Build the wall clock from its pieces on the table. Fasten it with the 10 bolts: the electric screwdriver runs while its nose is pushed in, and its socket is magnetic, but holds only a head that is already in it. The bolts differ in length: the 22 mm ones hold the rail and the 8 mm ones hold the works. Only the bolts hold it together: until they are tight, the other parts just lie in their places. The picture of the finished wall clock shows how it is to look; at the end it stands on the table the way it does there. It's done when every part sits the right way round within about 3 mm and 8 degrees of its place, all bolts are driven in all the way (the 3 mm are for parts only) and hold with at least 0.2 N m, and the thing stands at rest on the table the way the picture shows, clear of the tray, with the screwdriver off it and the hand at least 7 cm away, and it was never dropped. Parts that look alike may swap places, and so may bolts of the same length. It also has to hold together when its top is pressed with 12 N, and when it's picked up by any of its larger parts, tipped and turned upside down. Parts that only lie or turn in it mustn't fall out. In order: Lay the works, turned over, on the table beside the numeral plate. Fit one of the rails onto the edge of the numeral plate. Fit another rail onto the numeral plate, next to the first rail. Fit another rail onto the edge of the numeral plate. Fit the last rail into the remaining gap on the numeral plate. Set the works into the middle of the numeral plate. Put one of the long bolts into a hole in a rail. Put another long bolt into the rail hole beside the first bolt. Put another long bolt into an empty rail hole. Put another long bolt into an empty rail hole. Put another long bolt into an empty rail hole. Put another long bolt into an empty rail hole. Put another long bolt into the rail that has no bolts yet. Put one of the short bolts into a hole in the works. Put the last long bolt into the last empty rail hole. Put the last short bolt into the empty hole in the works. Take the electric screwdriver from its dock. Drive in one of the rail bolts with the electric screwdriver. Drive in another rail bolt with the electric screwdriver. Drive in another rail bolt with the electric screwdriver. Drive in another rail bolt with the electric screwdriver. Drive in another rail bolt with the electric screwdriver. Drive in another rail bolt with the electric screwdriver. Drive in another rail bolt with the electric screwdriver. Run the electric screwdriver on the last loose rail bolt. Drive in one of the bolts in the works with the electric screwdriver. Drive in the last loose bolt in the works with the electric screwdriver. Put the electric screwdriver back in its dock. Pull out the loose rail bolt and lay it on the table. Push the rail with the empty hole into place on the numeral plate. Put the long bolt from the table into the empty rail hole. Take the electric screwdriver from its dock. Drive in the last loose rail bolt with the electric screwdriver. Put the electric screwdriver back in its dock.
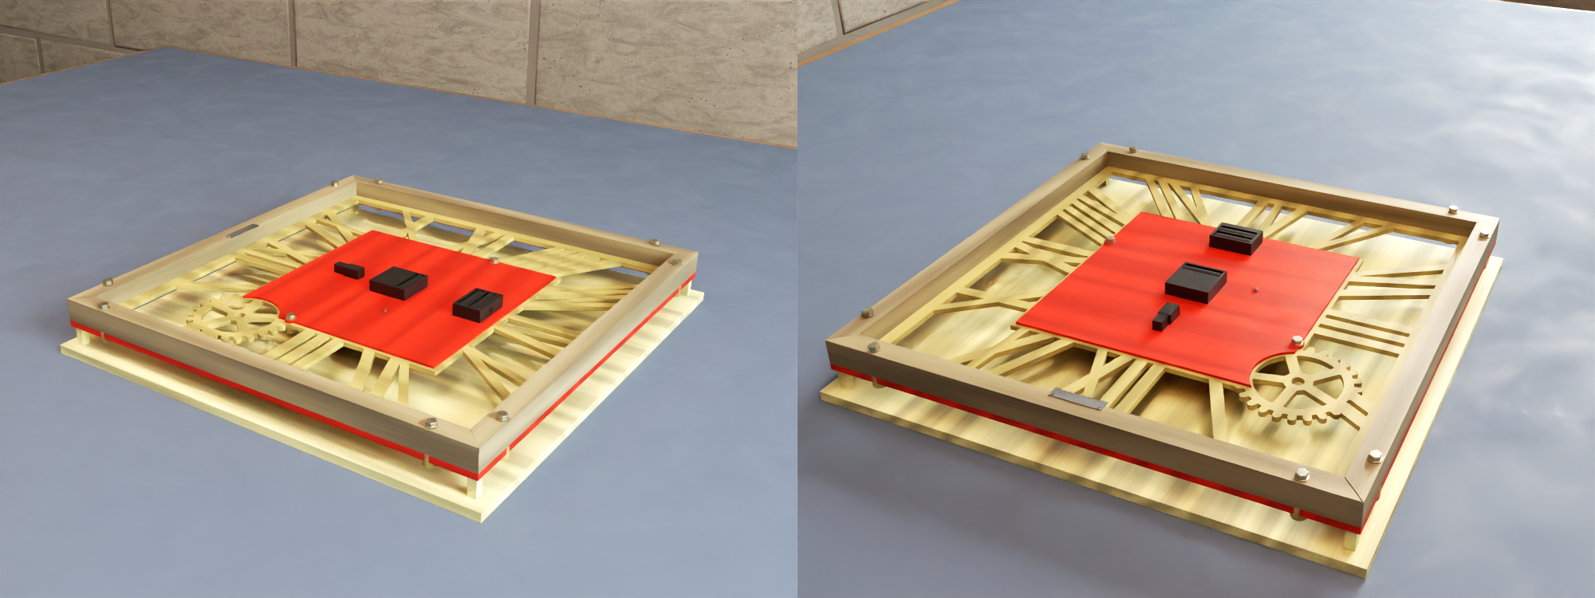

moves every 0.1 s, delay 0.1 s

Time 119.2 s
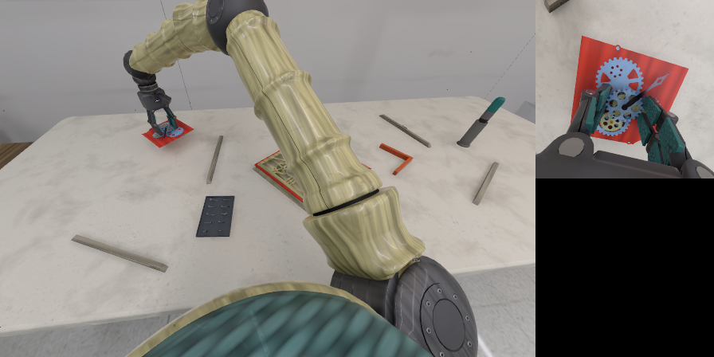C544 R394604436501600500432501427056e486510367 E463545

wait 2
R502500501 B500500495
R510500505500501500500 B500500485
R523499511500503501500 B500500474
R533498516500504501500 B500500463
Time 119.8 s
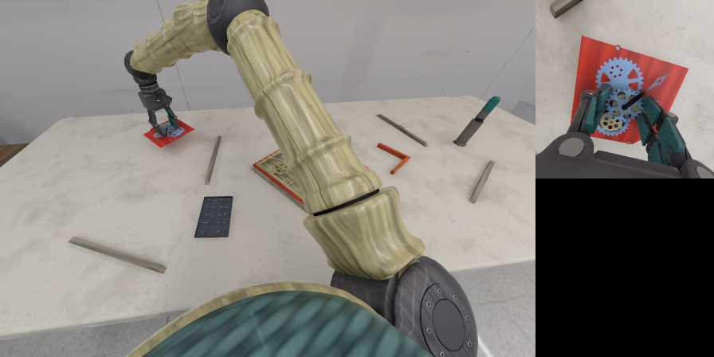C544 R397604437501600501431501428056e491509368 E463545

R537499517499505500500 B500500453
R536499516499505500500 B500500443
R535500515500504500500 B500500436
R532499513500504500500 B500500430
